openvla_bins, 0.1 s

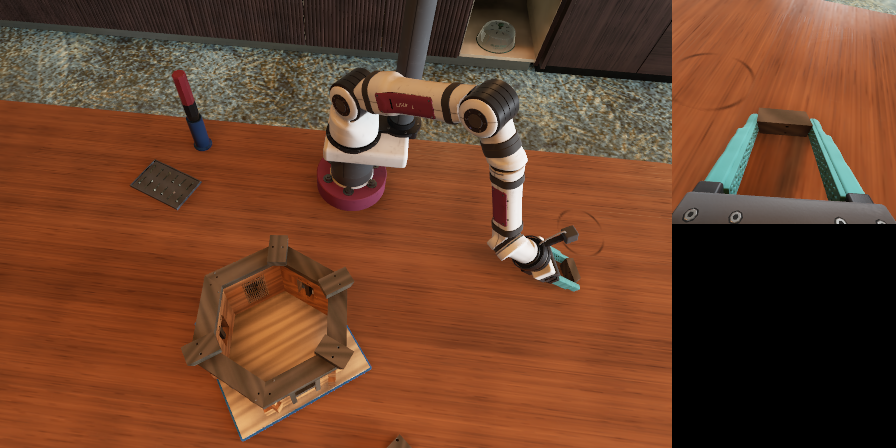R 505 106 1013, 76 30 58, 7 85 -53, 55. Camera 936, 0 -53 -85

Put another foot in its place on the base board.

121 128 117 127 121 133 144
